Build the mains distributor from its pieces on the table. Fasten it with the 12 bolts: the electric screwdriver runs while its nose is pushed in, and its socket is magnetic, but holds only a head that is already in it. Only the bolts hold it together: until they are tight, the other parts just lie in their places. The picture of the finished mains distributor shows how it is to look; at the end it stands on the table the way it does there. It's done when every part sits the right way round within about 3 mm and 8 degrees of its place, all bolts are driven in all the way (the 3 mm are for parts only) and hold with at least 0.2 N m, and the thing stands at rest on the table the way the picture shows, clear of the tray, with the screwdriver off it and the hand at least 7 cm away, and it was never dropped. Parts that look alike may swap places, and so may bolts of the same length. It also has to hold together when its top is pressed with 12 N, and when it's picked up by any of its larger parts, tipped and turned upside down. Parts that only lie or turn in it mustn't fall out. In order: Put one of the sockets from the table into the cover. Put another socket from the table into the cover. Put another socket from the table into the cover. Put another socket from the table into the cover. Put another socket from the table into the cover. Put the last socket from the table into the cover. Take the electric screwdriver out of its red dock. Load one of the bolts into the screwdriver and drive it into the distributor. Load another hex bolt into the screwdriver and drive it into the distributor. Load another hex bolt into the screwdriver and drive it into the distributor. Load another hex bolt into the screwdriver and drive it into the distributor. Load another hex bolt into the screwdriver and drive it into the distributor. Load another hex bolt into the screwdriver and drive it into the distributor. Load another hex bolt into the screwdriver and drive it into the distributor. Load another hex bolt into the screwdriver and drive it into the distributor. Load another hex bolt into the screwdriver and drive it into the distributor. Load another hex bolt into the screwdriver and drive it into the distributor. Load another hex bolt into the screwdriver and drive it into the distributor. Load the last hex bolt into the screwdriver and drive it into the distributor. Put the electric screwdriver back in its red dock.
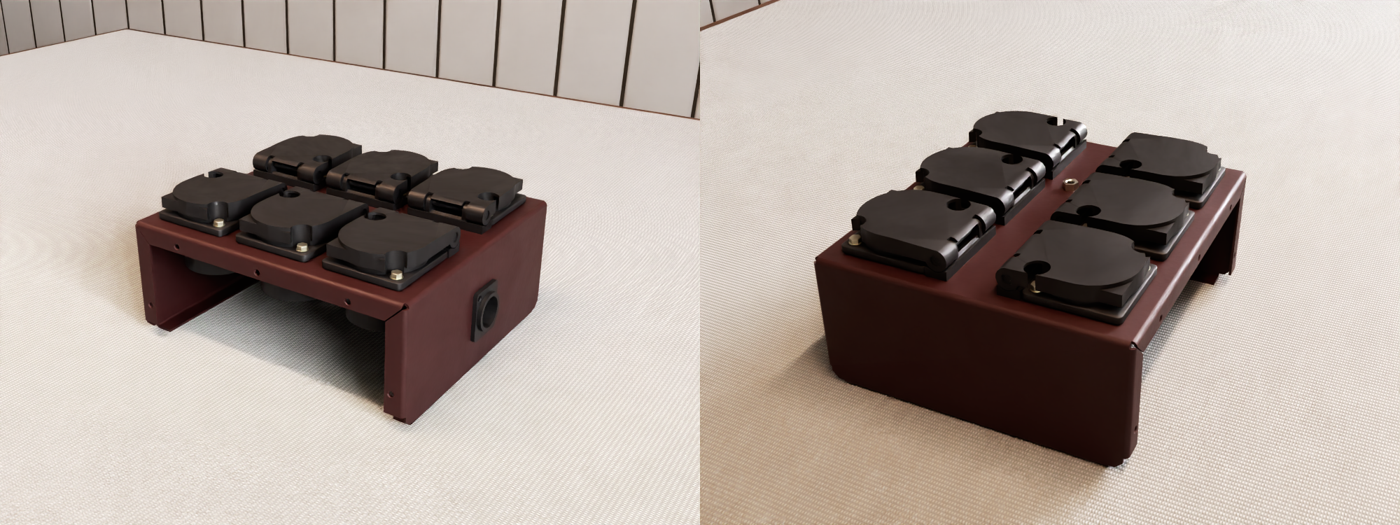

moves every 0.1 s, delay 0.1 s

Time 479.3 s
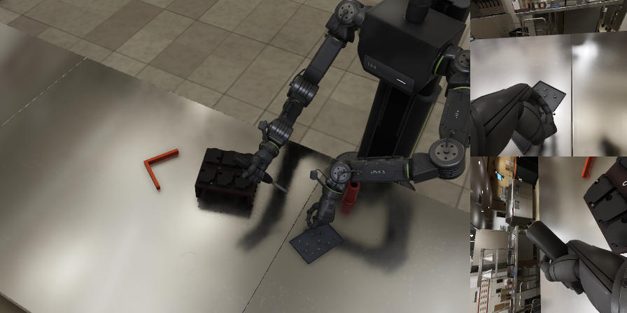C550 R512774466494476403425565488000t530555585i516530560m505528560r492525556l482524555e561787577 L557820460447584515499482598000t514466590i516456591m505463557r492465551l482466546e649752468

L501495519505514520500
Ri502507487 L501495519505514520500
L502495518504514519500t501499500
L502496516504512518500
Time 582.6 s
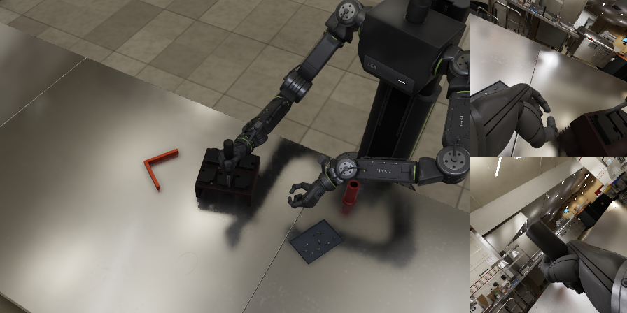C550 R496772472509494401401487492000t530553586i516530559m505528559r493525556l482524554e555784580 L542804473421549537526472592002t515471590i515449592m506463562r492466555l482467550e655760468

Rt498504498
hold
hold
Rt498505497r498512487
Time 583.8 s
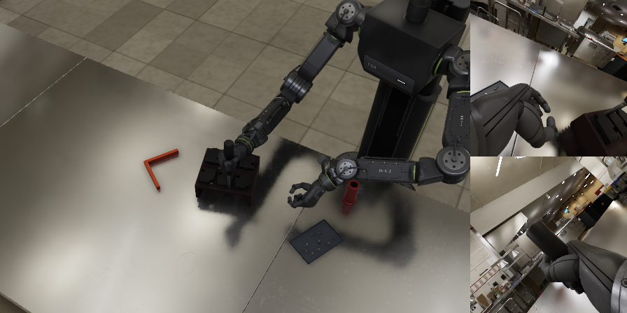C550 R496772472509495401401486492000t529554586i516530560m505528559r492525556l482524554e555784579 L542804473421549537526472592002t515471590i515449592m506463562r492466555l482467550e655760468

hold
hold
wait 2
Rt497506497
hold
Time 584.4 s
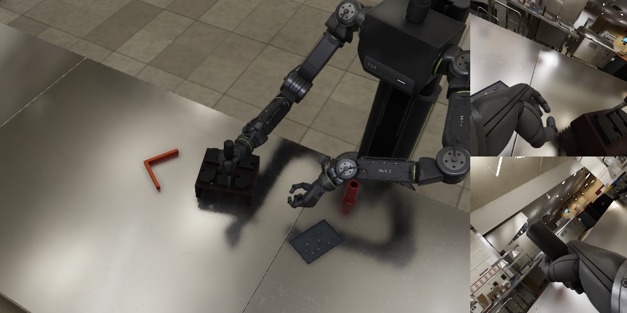C550 R496772472509495401401486492000t529554586i517530560m504528560r492525556l482524554e555784579 L542804473421549537526472592002t515471590i515449592m506463562r492466555l482467550e655760468

Rm499509489
Rt499502499
Rt500501499i501507487
hold
hold
Rm500509489r499512487
Rt498503498
hold
hold
Rt498504498
hold
hold
Rl500511484
Rt497504498
Rr498512487
Rt498505497
Rt498505497
hold
hold
Rt498505497
Rl499511484
hold
Rt498506497
hold
hold
Rt498506496
hold
hold
Rl498510484
Rt498506496
hold
Rt498506495
hold
hold
Rl499511484
Rm500509488
Rt498505497l500511484
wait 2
R501501502 L501500500499501501500
R501498502 L502501499498504500500
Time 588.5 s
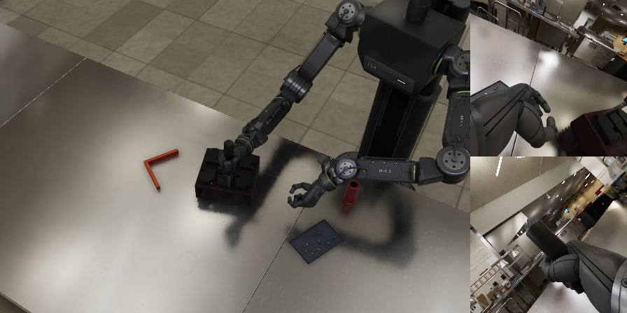C550 R496772472509495401401486492000t529555585i516530560m505528559r492525556l482524554e555784579 L542804473421549537526472592002t515471590i515449592m506463562r492466555l482467550e655760468

R501496501t498505498 L504502497496508500500t500501500
R501493501 L507503494493512499500
R501489501 L509504492491516499500
R501482501 L511505491489519499500
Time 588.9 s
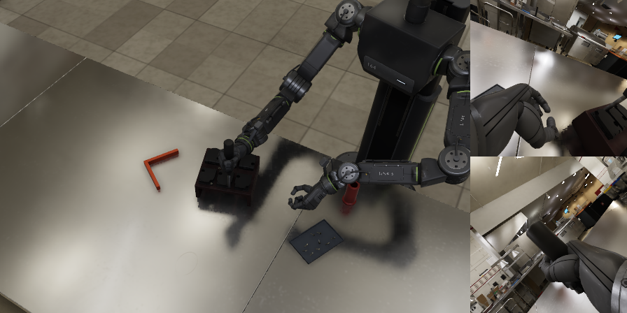C550 R496771472509495401401487492000t529554586i516530560m505528559r492525556l482524554e555784580 L543805471425551542534476591003t514472590i515449592m506463562r492466555l482467550e656759467

R502476500499500497500i502507486 L513504491489520499500
R506478499498500492500 L514504491489521499500
R509484499498500487500l499510484 L513504491488520499500i500499499
R513491497497500482500t499502499 L512504490488521499500
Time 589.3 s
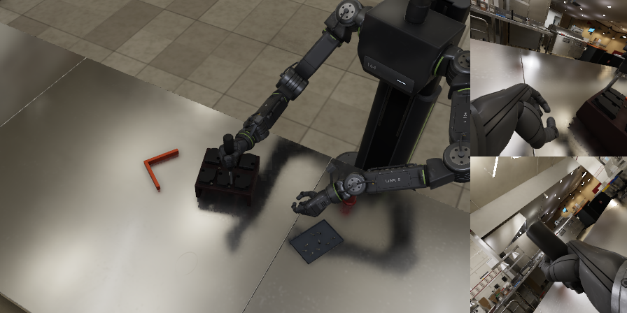C550 R497765472508492401401492492000t529554586i517530560m505528559r492525556l482524554e552782581 L547807469436558551554487583003t514472590i515449592m506463562r492466555l482467550e658753465

R515496496497500479500t499501499 L512504490488521499500i500499500
R517499495496500478500 L513504490488521499500
R517500495496500477500t499502499r499512487 L513504490488521499500t500501500
R516500495496500477500e503499495 L513505490488521498500
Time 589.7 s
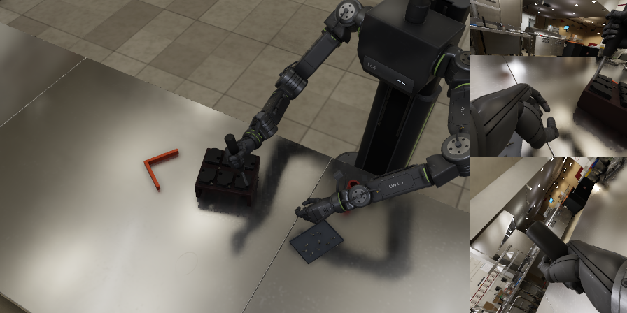C550 R501763470505486401401515492000t530553587i517530560m505528559r492525556l482524554e551782582 L551809465449565556573497569004t514472590i515448592m506463562r492466555l482467550e655742463

R516501495497500477500 L513505490488521498500e484486504
R516502494497500478500i501508487 L513505491488521498500
R516503494497500478500 L513504491488521498500
R516502494496500478500m500509489 L512504491488521498500
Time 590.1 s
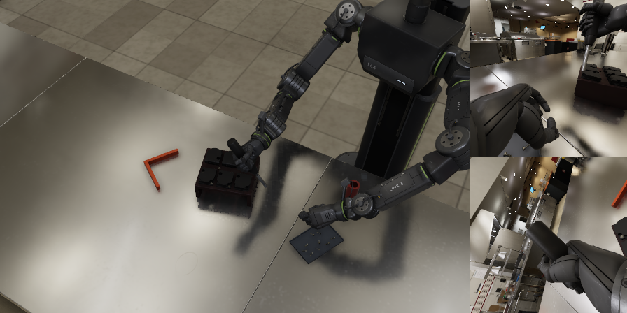C550 R506764468501480402409540491000t530553587i517530560m505528559r493525556l482524554e553783581 L556811462464574557587504549005t514473590i515448592m506463562r492466555l482467550e650737464

R515506495496500478500 L512504491488520499500e490505504
R514514495497500481500l499511485 L511505492488520499500
R511521496498500485500 L512506491488520499500e493513504
R508523498499499491500r499512486 L512506492488521498500
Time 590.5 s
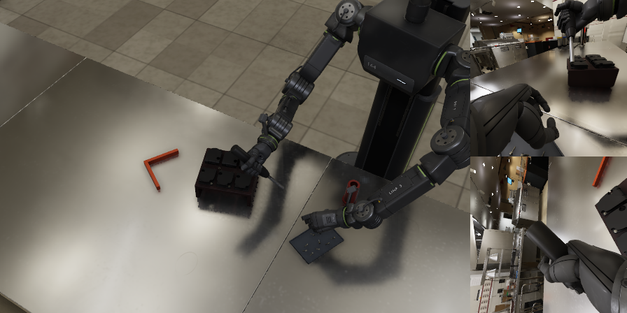C550 R511767466495476403421560489000t530553587i517530560m505528559r493525556l482524554e557784578 L560813458478582553596509526005t514473590i515448592m506463562r492466555l482467550e647737465

R504520500 L511505492488521498500e492515505
R501511501l499510484 L511504492488521499500
Ri501508487 L512504492488521499500
L512504492488521499500e490515507
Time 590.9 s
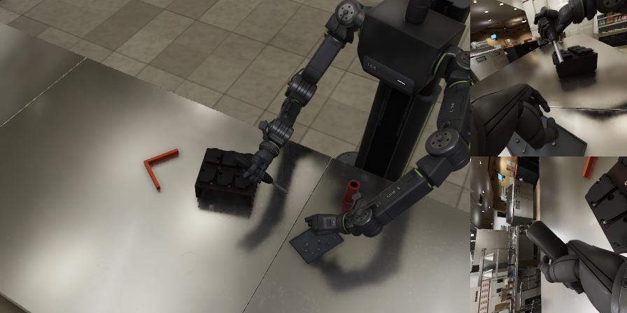C550 R512773465495475403425565488000t530553587i517530560m505528559r493525556l482524555e560787578 L564815455492589545600509501005t514473590i515448592m506463562r492466555l482467550e645741466

L512505492488521499500
Rt499503498r498512487 L513506493488520499500
L513506493488520498500
Rt498504498 L513505494488521498500
